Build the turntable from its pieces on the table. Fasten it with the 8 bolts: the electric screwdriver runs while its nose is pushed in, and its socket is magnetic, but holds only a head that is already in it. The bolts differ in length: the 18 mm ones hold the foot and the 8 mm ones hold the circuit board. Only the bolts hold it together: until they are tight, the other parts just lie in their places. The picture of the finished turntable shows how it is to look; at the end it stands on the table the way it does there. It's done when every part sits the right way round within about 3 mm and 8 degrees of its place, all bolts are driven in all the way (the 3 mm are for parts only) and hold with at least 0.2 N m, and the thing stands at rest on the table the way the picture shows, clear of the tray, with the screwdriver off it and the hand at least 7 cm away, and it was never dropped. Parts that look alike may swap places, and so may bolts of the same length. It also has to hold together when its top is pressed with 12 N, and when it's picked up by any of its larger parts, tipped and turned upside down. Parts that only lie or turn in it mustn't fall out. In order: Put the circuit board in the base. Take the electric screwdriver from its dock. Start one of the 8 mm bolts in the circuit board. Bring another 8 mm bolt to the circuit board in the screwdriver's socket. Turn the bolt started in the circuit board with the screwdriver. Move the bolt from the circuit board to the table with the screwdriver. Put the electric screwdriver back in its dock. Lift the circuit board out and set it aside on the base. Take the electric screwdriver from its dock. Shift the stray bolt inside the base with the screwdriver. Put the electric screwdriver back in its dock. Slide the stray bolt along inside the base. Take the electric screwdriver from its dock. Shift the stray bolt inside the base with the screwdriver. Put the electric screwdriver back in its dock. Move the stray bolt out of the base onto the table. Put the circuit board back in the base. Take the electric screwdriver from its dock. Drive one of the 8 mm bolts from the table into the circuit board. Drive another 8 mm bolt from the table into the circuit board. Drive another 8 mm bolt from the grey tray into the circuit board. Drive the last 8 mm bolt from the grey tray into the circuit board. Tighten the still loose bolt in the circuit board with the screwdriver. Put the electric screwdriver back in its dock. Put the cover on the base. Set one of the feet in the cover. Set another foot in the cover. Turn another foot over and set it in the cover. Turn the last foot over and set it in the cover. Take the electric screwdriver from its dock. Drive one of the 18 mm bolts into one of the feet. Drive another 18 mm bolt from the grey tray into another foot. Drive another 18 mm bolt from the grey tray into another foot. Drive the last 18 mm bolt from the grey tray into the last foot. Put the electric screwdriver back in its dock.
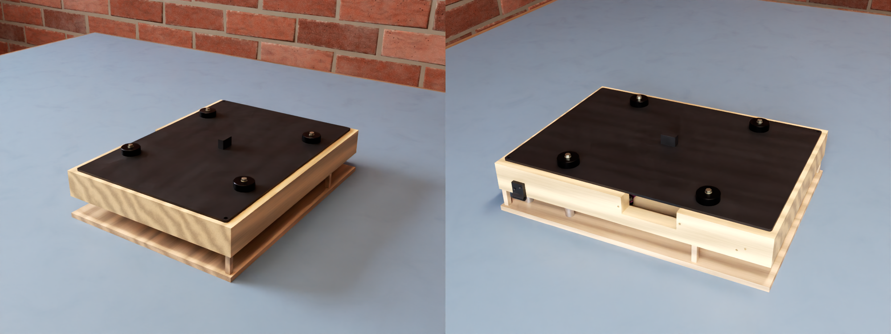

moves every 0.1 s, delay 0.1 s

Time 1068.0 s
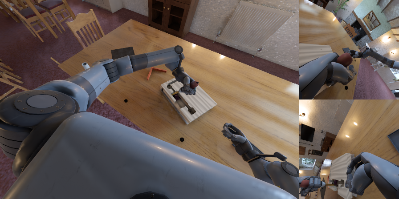C562 R594631281426498567554557562000t518539607i524550609m506543572r487541564e588575159 L550611314487515402406466508000t538441605i524463570m506464569r488467563e454580325 E521562

Li498493487m503489491r502489489
Li498493487m503489491r502489489
Li498492486m503489491r502489489
Li498492486m503489491r502489489
Li498492487m503489491r502489489
Li498492487m503489491r502489489
Li498492487m503489491r502489489
Li498492487m503489491r502489489
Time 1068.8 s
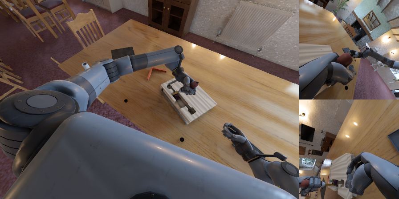C562 R594631281426498567554557562000t518539607i524550609m506543572r487541564e588575159 L550611314487515402406466508000t538441605i524463570m506464569r488467563e454580325 E521562

Li498492487m503489491r502489489
Li498493487m503489491r502489489
Li498493487m503489491r502489489
L500500499i498492487m503489491r502489489
L500500498i498492486m503489491r502489489
Li498492486m503489491r502489489
L499500498i498492487m503489491r502489489
Li498492487m503489491r502489489
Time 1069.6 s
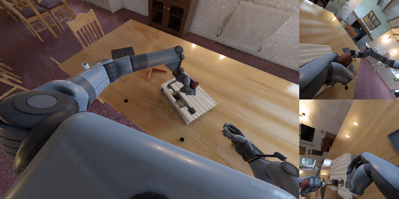C562 R594631281426498567554557562000t518539607i524550609m506543572r487541564e588575159 L550612314486515402406465508000t538441605i524463570m506464569r488467563e454580325 E521562

L500500499i498492487m503489491r502489489
L501500499i498493486m503489491r502489489
Li498493486m503489491r502489489
Li498492487m503489491r502489489
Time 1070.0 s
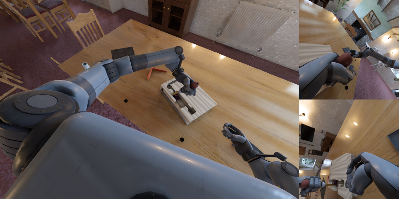C562 R594631281426498567554557562000t518539607i524550609m506543572r487541564e588575159 L550612313486516402407465507000t538441605i524463570m506464569r488468563e454580325 E521562

L500499498i498492487m503489491r502489489
Li498492487m503489491r502489489
Li498493486m503489491r502489490
Li498493486m503489491r502489490
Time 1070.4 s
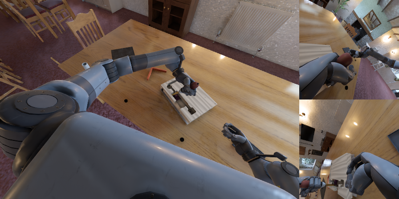C562 R594631281426498567554557562000t518539607i524550609m506543572r487541564e588575159 L551612313486516402407465507000t538441605i524463570m506464569r488468563e454580325 E521562

Li498492486m503489491r502489490
Li498492487m503488491r502489490
Li498492487m503488491r502489490
Li498493487m503489491r502489490
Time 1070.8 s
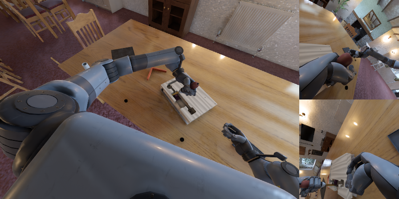C562 R594631281426498567554557562000t518539607i524550609m506543572r487541564e588575159 L550612313486516402407465507000t538441605i524463570m506464569r488468563e454580325 E521562

Li498493486m503489491r502489490
Li498493486m503489491r502489490
Li498492486m503489491r502489490
Li498492486m503489491r502489490
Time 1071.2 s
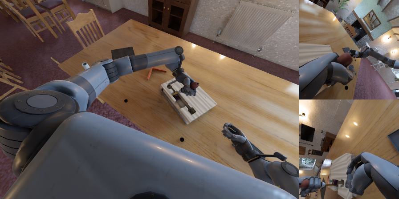C562 R594631281426498567554557562000t518539607i524550609m506543572r487541564e588575159 L551612313486516402407465507000t538441605i524463570m506464569r488467563e454580325 E521562

Li498492486m503489491r502489490
Li498493486m503489491r502489490
Li498493486m503489491r502489490
Li498492486m503489491r502489490
Li498492486m503489491r502489490
Li498492486m503489491r502489490
Li498493486m503489491r502489490
Li498493486m503489491r502489490
Li498492486m503489491r502489490
Li498492486m503489491r502489490
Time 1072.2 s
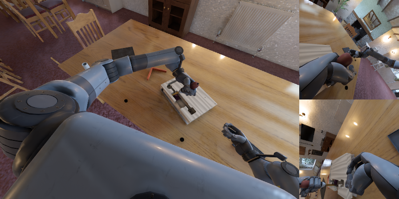C562 R594631281426498567554557562000t518539607i524550609m506543572r487541564e588575159 L551612313486516402407465507000t538441605i524463570m506464569r488467563e454580325 E521562

Li498492487m503489491r502489490
Li498493487m503489491r502489490
Li498493486m503489491r502489490
Li498493486m503489491r502489490
Li498492486m503489491r502489490
Li498492486m503488491r502489490
Li498493486m503488491r502489490
Li498493486m503489491r502489490
Li498493486m503489491r502489490
Li498492486m503489491r502489490
Li498492486m503489491r502489490
Li498492486m503489491r502489490
Li498493486m503489491r502489490
Li498493486m503489491r502489490
Li498492486m503489491r502489490
Li498492486m503489491r502489490
Li498492486m503489491r502489490
Li498493486m503489491r502489490
Li498493486m503489491r502489490
Li498492486m503489491r502489490
Li498492486m503489491r502489490
Li498492486m503489491r502489490
Li498493486m503489491r502489490
Li498493486m503489491r502489490
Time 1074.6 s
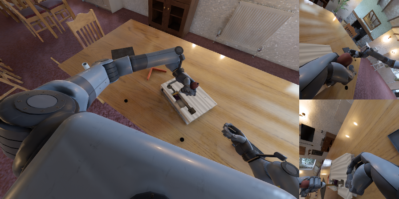C562 R594631281426498567554557562000t518539607i524550609m506543572r487541564e588575159 L551612313486516402407465507000t538441605i524463570m506464569r488467563e454580325 E521562

Li498492486m503489491r502489490
Li498492486m503489491r502489490
Li498492486m503489491r502489490
Li498493487m503489491r502489490
Li498493487m503489491r502489490
Li498493486m503489491r502489490
Li498493486m503489491r502489490
Li498492486m503489491r502489490
Li498492486m503489491r502489490
Li498492486m503489491r502489490
Li498493486m503489491r502489490
Li498493486m503489491r502489490
Li498492486m503489491r502489490
Li498492486m503489491r502489490
Li498492486m503489491r502489490
Li498493486m503489491r502489490
Li498493486m503489491r502489490
Li498492486m503489491r502489490
Li498492486m503489491r502489490
Li498492486m503489491r502489490
Li498493486m503489491r502489490
Li498493486m503489491r502489490
Li498492486m503489491r502489490
Li498492486m503489491r502489490
Li498492486m503489491r502489490
Li498493487m503489491r502489490
Li498493487m503489491r502489490
Li498493486m503489491r502489490
Li498493486m503489491r502489490
Li498492486m503489491r502489490
Li498492486m503489491r502489490
Li498492486m503489491r502489490
Li498493486m503489491r502489490
Li498493486m503489491r502489490
Li498492486m503489491r502489490
Li498492486m503489491r502489490
Li498492486m503489491r502489490
Li498493486m503489491r502489491
Li498493486m503489491r502489491
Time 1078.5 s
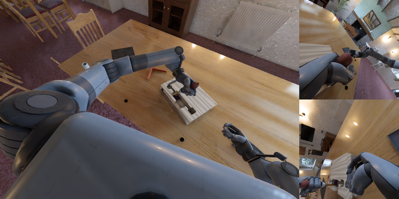C562 R594631281426498567554557562000t518539607i524550609m506543572r487541564e588575159 L551612313486516402407465507000t538441605i524463570m506464569r488467563e454580325 E521562

Li498493486m503489491r502489490
Li498493486m503489491r502489490
Li498492486m503489491r502489490
Li498492486m503489491r502489490
Li498493486m503489491r502489490
Li498493486m503489491r502489490
Li498493486m503489491r502489490
Li498492486m503489491r502489490
Li498492486m503489491r502489490
Li498493486m503489491r502489490
Li498493486m503489491r502489490
Li498493486m503489491r502489490
Li498493486m503489491r502489490
Li498492486m503489491r502489490
Li498492486m503489491r502489490
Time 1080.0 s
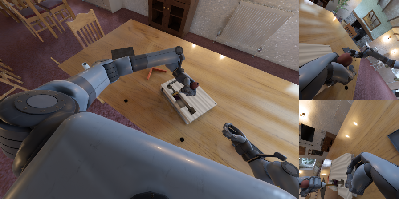C562 R594631281426498567554557562000t518539607i524550609m506543572r487541564e588575159 L551612313486516402407465507000t538441605i524463570m506464569r488467563e454580325 E521562

Li498493486m503489491r502489490
Li498493486m503489491r502489490
Li498493486m503489491r502489490
L500499501i498493486m503489491r502489490
Li498492486m503489491r502489490
L500500501i498492486m503489491r502489490
L499500501i498493486m503489491r502489490
L499500501i498493486m503489491r502489490
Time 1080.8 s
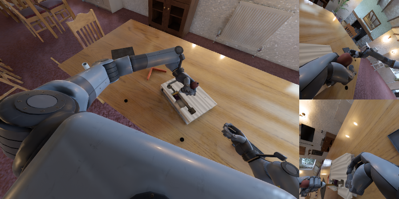C562 R594631281426498567554557562000t518539607i524550609m506543572r487541564e588575159 L551612314486515402407465507000t538441605i524463570m506464569r488467563e454580325 E521562

L499500502i498493486m503489491r502489490
Li498492486m503489491r502489490
L500499501i498492486m503489491r502489489
L500498501i498493486m503489491r502489489
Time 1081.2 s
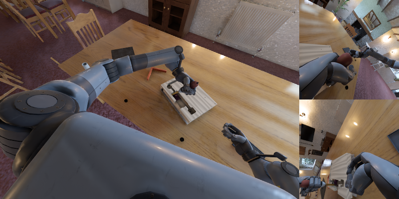C562 R594631281426498567554557562000t518539607i524550609m506543572r487541564e588575159 L550612314486515402407465507000t538441605i524463570m506464569r488467563e454580325 E521562

L500497501i498493486m503489491r502489489
L500495501i498492486m503489491r502489489
L500494500i498492487m503489491r502489489
L501494499i498492487m503489491r502489489
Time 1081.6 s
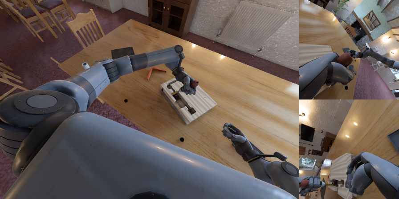C562 R594631281426498567554557562000t518539607i524550609m506543572r487541564e588575159 L550610315487515402406465508000t538441605i524463570m506464569r488467563e454580325 E521562

L502493499i498492486m503489491r502489489
L504491499i498493486m503489491r502489489
L504493499i498493486m503489491r502489489
L502496499i498492487m503489491r502489489
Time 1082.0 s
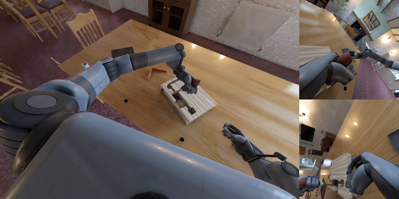C562 R594631281426498567554557562000t518539607i524550609m506543572r487541564e588575159 L552607314487515402406466508000t538441605i524463570m506464569r488467563e455579326 E521562

Li498492487m503489491r502489489
Li498492487m503489491r502489489
Li498493486m503489491r502489489
Li498493486m503489491r502489489
Li498492486m503489491r502489489
Li498492487m503489491r502489489
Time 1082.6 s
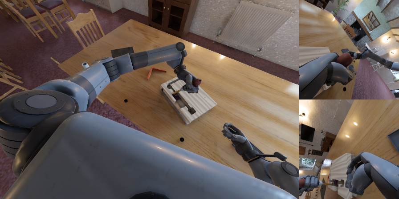C562 R594631281426498567554557562000t518539607i524550609m506543572r487541564e588575159 L552607314487515402406466508000t538441605i524463570m506464569r488467563e455579326 E521562

Li498492487m503489491r502489489
Li498492487m503489491r502489489
Li498493486m503489491r502489489
Li498493486m503489491r502489489
Li498492486m503489491r502489489
Li498492487m503489491r502489489
Li498492487m503489491r502489489
Li498492487m503489491r502489489
Li498493486m503489491r502489489
Li498493486m503489491r502489489
Li498492486m503489491r502489489
Li498492487m503489491r502489489
Li498492487m503489491r502489489
Li498492487m503489491r502489489
Li498493486m503489491r502489489
Li498493486m503489491r502489489
Li498492487m503489491r502489489
Li498492487m503489491r502489489
Li498492487m503489491r502489489
Li498493486m503489491r502489489
Li498493486m503489491r502489489
Li498492487m503489491r502489489
Li498492487m503489491r502489489
Li498492487m503489491r502489489
Li498493486m503489491r502489489
Li498493486m503489491r502489489
Li498492487m503489491r502489489
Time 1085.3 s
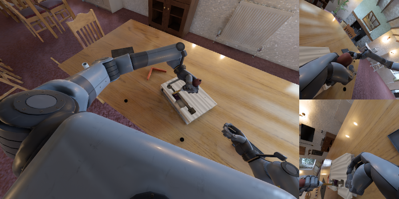C562 R594631281426498567554557562000t518539607i524550609m506543572r487541564e588575159 L552607314487515402406466508000t538441605i524463570m506464569r488467563e455579326 E521562

Li498492487m503489491r502489489
Li498492487m503489491r502489489
Li498493486m503489491r502489489
Li498493486m503489491r502489489
Li498492487m503489491r502489489
Li498492487m503489491r502489489
Li498492487m503489491r502489489
Li498493486m503489491r502489489
Li498493486m503489491r502489489
Li498492486m503489491r502489489
Li498492487m503489491r502489489
Li498492487m503489491r502489489
Li498492487m503489491r502489489
Li498492486m503489491r502489489
Li498493486m503489491r502489489
Li498492487m503489491r502489489
Li498492487m503489491r502489489
Li498492487m503489491r502489489
Li498493486m503489491r502489489
Li498493486m503489491r502489489
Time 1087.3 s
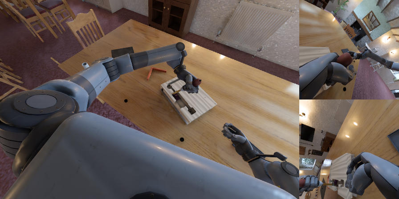C562 R594631281426498567554557562000t518539607i524550609m506543572r487541564e588575159 L552607314487515402406466508000t538441605i524463570m506464569r488467563e455579326 E521562

Li498492486m503489491r502489489
Li498492487m503489491r502489489
Li498492487m503489491r502489489
Li498492487m503489491r502489489
Li498492486m503489491r502489489
Li498493486m503489491r502489489
Li498492487m503489491r502489489
Li498492487m503489491r502489489
Li498492487m503489491r502489489
Li498492486m503489491r502489489
Li498493486m503489491r502489489
Li498492487m503489491r502489489
Li498492487m503489491r502489489
Li498492487m503489491r502489489
Li498493486m503489491r502489489
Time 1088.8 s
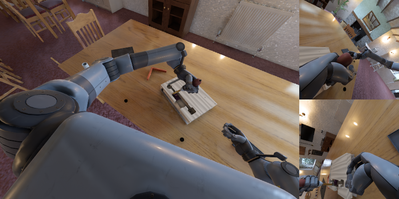C562 R594631281426498567554557562000t518539607i524550609m506543572r487541564e588575159 L552607314487515402406466508000t538441605i524463570m506464569r488467563e455579326 E521562

Li498493486m503489491r502489489
Li498492486m503489491r502489489
Li498492487m503489491r502489489
Li498492487m503489491r502489489
Li498492487m503489491r502489489
Li498492486m503489491r502489489
Li498493486m503489490r502489489
Li498492487m503489490r502489489
Li498492487m503489491r502489489
Li498492487m503489491r502489489
Li498492487m503489491r502489489
Li498492486m503489491r502489489
Li498492486m503489491r502489489
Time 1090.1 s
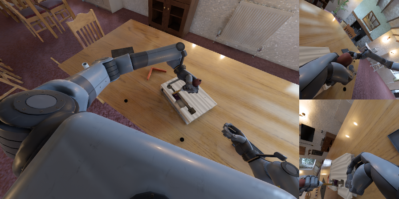C562 R594631281426498567554557562000t518539607i524550609m506543572r487541564e588575159 L552607314487515402406466508000t538441605i524463570m506464569r488467563e455579326 E521562

Li498492487m503489491r502489489
Li498492487m503489491r502489489
Li498492487m503489491r502489489
Li498492486m503489491r502489489
Li498492486m503489491r502489489
Li498492487m503489491r502489489
Li498492487m503489491r502489489
Li498492487m503489491r502489489
Li498492486m503489491r502489489
Li498492486m503489491r502489489
Li498492487m503489491r502489489
Li498492487m503489491r502489489
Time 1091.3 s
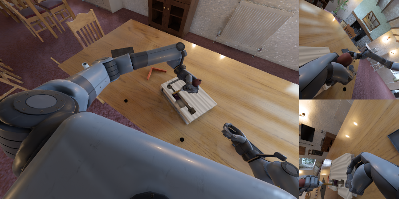C562 R594631281426498567554557562000t518539607i524550609m506543572r487541564e588575159 L552607314487515402406466508000t538441605i524463570m506464569r488467563e455579326 E521562

Li498492487m503489491r502489489
Li498492486m503489491r502489489
Li498492486m503489491r502489489
Li498492487m503489491r502489489
Li498492487m503489491r502489489
Li498492487m503489491r502489489
Li498492486m503489491r502489489
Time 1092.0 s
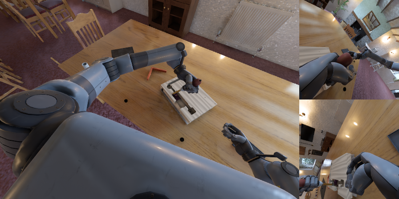C562 R594631281426498567554557562000t518539607i524550609m506543572r487541564e588575159 L552607314487515402406466508000t538441605i524463570m506464569r488467563e455579326 E521562

Li498492486m503489491r502489489
Li498492486m503489491r502489489
Li498492487m503489491r502489489
Li498492487m503489491r502489489
Li498492487m503489491r502489489
Li498492486m503489491r502489489
Li498492486m503489491r502489489
Li498492486m503489491r502489489
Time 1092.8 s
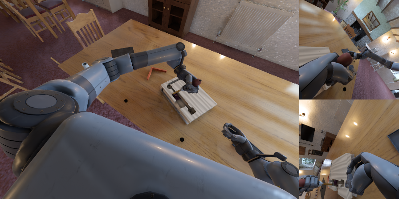C562 R594631281426498567554557562000t518539607i524550609m506543572r487541564e588575159 L552607314487515402406466508000t538441605i524463570m506464569r488467563e455579326 E521562

Li498492487m503489491r502489489
Li498492487m503489491r502489489
Li498492487m503489491r502489489
Li498492486m503489491r502489489
Li498492486m503489491r502489489
Li498492487m503489491r502489489
Li498492487m503489491r502489489
Li498492487m503489491r502489489
Li498492486m503489491r502489489
Li498492486m503489491r502489489
Li498492486m503489491r502489489
Li498492487m503489491r502489489
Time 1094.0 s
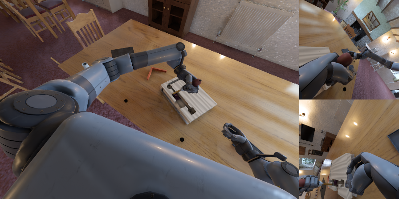C562 R594631281426498567554557562000t518539607i524550609m506543572r487541564e588575159 L552607314487515402406466508000t538441605i524463570m506464569r488467563e455579326 E521562

Li498492487m503489491r502489489
Li498492487m503489491r502489489
Li498492486m503489491r502489489
Li498492486m503489491r502489489
Li498492487m503489491r502489489
Li498492487m503489491r502489489
Li498492487m503489491r502489489
Li498492486m503489491r502489489
Li498492486m503489491r502489489
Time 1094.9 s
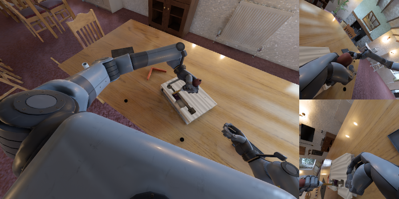C562 R594631281426498567554557562000t518539607i524550609m506543572r487541564e588575159 L552607314487515402406466508000t538441605i524463570m506464569r488467563e455579326 E521562

Li498492486m503489491r502489489
Li498492487m503489491r502489489
Li498492487m503489491r502489489
Li498492487m503489491r502489489
Li498492486m503489491r502489489
Li498492486m503489491r502489489
Li498492487m503489491r502489489
Li498492487m503489491r502489489
Li498492487m503489491r502489489
Li498492486m503489491r502489489
Li498492486m503489491r502489489
Li498492486m503489491r502489489
Li498492487m503489491r502489489
Li498492487m503489491r502489489
Li498492487m503489491r502489489
Li498492486m503489491r502489489
Li498492486m503489491r502489489
Li498492487m503489491r502489489
Li498492487m503489491r502489489
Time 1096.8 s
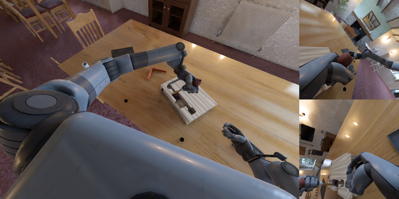C562 R594631281426498567554557562000t518539607i524550609m506543572r487541564e588575159 L552607314487515402406466508000t538441605i524463570m506464569r488467563e455579326 E521562

Li498492487m503489491r502489489
Li498492486m503489491r502489489
Li498492486m503489491r502489489
Li498492486m503489491r502489489
Li498492487m503489491r502489489
Li498492487m503489491r502489489
Li498492487m503489491r502489489
Li498492486m503489491r502489489
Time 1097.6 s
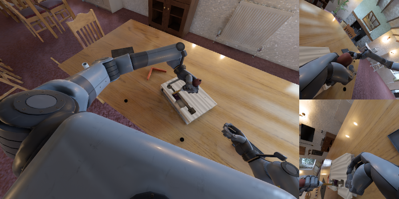C562 R594631281426498567554557562000t518539607i524550609m506543572r487541564e588575159 L552607314487515402406466508000t538441605i524463570m506464569r488467563e455579326 E521562

Li498492486m503489491r502489489
Li498492487m503489491r502489489
Li498492487m503489491r502489489
Li498492487m503489491r502489489
Li498492486m503489491r502489489
L498501500i498492486m503489491r502489489
L497503500i498492486m503489491r502489489
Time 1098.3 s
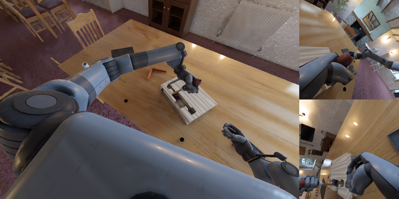C562 R594631281426498567554557562000t518539607i524550609m506543572r487541564e588575159 L552607314487515402406466508000t538441605i524463570m506464569r488467563e454579326 E521562

L496505501i498492487m503489491r502489489
L496505502i498492487m503489491r502489489
L497505502i498492487m503489491r502489489
L498505500i498492486m503489491r502489489
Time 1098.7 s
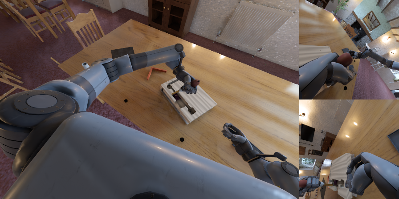C562 R594631281426498567554557562000t518539607i524550609m506543572r487541564e588575159 L550609315487515402406466508000t538441605i524463570m506464569r488467563e454580325 E521562

L499504499i498492486m503489491r502489489
Li498492487m503489491r502489489
L500501500i498492487m503489491r502489489
L500501500i498492487m503489491r502489489
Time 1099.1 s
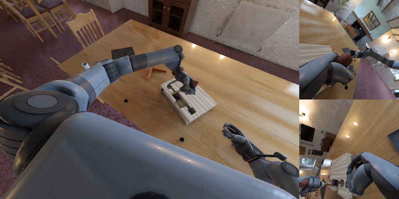C562 R594631281426498567554557562000t518539607i524550609m506543572r487541564e588575159 L550611315487515402406466508000t538441605i524463570m506464569r488467563e454581325 E521562

L500501500i498492486m503489491r502489489
Li498492486m503489491r502489489
Li498492486m503489491r502489489
L499500500i498492487m503489491r502489489
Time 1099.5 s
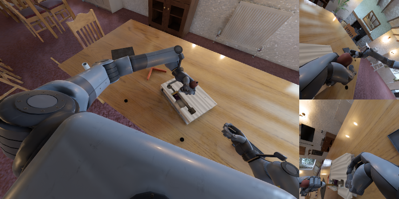C562 R594631281426498567554557562000t518539607i524550609m506543572r487541564e588575159 L550612315487515402406465508000t538441605i524463570m506464569r488467563e454581325 E521562

Li498492487m503489491r502489489
Li498492487m503489491r502489489
Li498492486m503489491r502489489
Li498492486m503489491r502489489
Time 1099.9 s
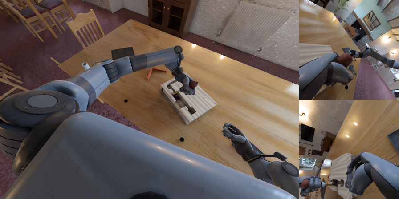C562 R594631281426498567554557562000t518539607i524550609m506543572r487541564e588575159 L550612315487515402406465508000t538441605i524463570m506464569r488467563e454581325 E521562

Li498492487m503489491r502489489
Li498492487m503489491r502489489
Li498492487m503489491r502489489
Li498492486m503489491r502489489
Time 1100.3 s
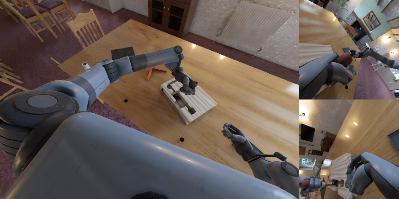C562 R594631281426498567554557562000t518539607i524550609m506543572r487541564e588575159 L550612315487515402406465508000t538441605i524463570m506464569r488467563e454581325 E521562

L501500500i498492486m503489491r502489489
L501500499i498492487m503489491r502489489e501497502
L501499499i498492487m503489491r502489489
L501499499i498492487m503489491r502489489
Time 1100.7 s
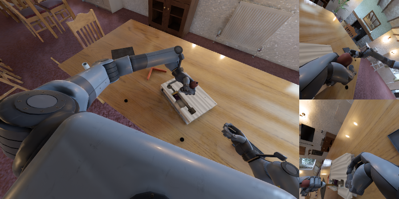C562 R594631281426498567554557562000t518539607i524550609m506543572r487541564e588575159 L550612314487515402407465507000t538441605i524463570m506464569r488467563e454580325 E521562

L501499498i498492486m503489491r502489490
Li498492486m503489491r502489490
L500498499i498492486m503489491r502489490
Li498492487m503489491r502489490
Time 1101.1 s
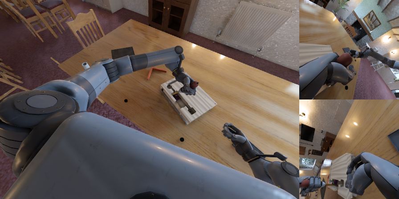C562 R594631281426498567554557562000t518539607i524550609m506543572r487541564e588575159 L550612314487515402407465507000t538441605i524463570m506464569r488467563e454580325 E521562

L500499499i498492487m503489491r502489490
L500499499i498492486m503489491r502489490
L500498499i498492486m503489491r502489490
Li498492486m503489491r502489490
